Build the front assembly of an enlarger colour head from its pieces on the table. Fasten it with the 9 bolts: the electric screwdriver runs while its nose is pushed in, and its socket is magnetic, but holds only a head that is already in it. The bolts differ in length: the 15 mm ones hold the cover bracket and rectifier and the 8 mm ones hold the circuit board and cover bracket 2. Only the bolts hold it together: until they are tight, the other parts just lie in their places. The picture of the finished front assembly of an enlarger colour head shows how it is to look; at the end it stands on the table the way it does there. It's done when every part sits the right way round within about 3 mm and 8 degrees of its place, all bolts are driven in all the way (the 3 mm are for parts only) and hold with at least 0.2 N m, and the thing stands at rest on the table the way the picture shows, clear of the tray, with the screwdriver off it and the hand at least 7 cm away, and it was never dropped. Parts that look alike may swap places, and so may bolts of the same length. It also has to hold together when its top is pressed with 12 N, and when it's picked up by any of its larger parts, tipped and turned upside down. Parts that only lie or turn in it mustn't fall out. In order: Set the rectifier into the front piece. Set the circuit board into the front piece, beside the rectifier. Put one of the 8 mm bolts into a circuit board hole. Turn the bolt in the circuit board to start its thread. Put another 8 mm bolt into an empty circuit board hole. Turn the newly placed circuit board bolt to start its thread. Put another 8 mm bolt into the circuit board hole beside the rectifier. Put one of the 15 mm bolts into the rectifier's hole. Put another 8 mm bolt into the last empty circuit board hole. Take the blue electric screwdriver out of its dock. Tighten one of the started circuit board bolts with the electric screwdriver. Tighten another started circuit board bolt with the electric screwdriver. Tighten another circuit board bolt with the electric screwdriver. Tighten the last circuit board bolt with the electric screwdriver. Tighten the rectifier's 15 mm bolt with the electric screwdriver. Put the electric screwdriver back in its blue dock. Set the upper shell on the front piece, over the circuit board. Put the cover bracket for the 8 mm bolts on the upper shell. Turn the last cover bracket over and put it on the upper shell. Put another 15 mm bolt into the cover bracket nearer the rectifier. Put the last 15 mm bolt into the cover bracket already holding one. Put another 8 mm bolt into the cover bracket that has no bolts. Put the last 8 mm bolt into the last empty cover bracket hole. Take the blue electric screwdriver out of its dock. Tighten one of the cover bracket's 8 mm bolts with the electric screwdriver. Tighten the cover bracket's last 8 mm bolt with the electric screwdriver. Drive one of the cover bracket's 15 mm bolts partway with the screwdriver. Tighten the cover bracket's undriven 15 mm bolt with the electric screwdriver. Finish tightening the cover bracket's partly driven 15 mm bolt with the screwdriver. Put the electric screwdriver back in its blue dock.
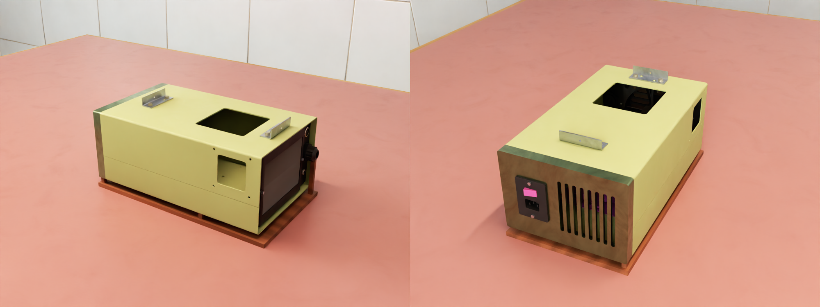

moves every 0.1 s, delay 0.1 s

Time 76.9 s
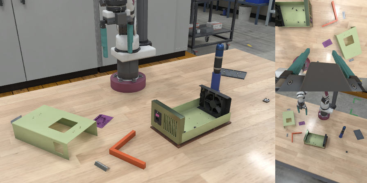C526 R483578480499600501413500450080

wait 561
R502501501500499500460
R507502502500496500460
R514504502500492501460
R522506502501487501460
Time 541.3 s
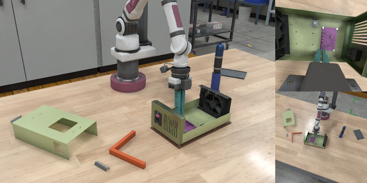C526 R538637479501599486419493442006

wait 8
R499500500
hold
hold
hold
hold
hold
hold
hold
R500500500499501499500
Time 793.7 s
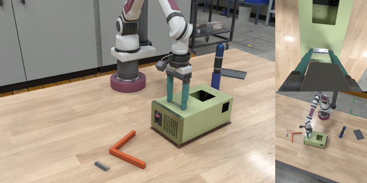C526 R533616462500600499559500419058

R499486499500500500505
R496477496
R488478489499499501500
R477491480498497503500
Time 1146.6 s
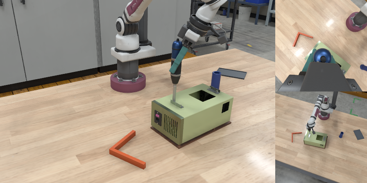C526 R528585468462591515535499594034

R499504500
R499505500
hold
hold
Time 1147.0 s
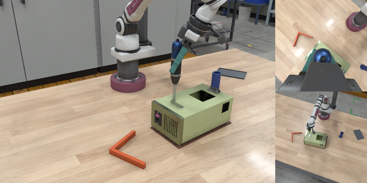C526 R528586468462591515535499594034

hold
hold
hold
hold
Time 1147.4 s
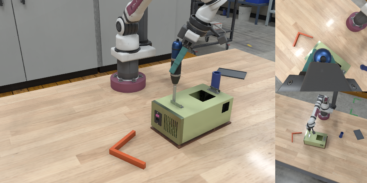C526 R528586468462591515535499594033

hold
hold
hold
hold
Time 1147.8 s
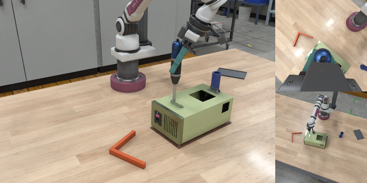C526 R528586468462591515535499594033

hold
hold
hold
hold
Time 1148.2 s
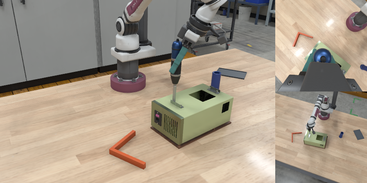C526 R528586468462591515535499594033

hold
hold
hold
hold
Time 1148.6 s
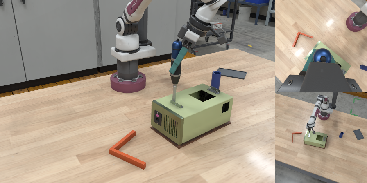C526 R528586468462591515535499594033

hold
hold
hold
hold
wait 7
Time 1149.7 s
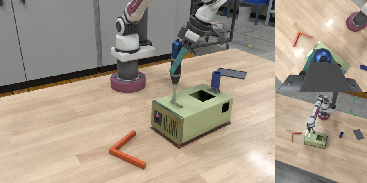C526 R528586468462591515535499594033

hold
hold
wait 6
R500500500
R500494500
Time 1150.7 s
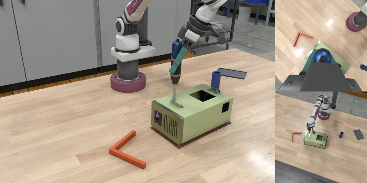C526 R528586468462591515535499594033

R501488497500497500500
R502482494499494500500
R505482490499490500500
R508487488500485500500
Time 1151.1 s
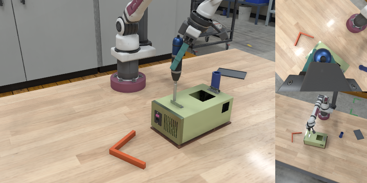C526 R529580466461591512529500596033

R509493486500482500500
R509495486500482500500
R507499489500486500500
R505504493500492500500
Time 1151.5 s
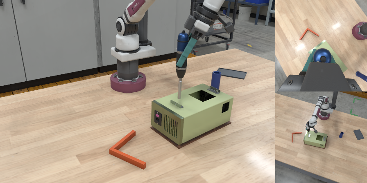C526 R532578460460591503506499600033

R502505497500496500500
hold
hold
R500499500
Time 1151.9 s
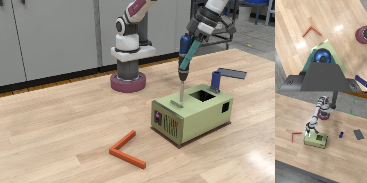C526 R533579459459591501501499600033

hold
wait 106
R500501500
R500504501
R500506502
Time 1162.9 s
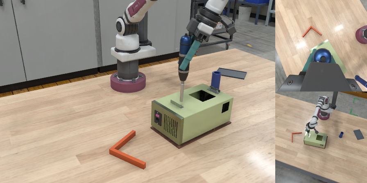C526 R533580459459591501501499600033

R500507502
R500507501
hold
hold
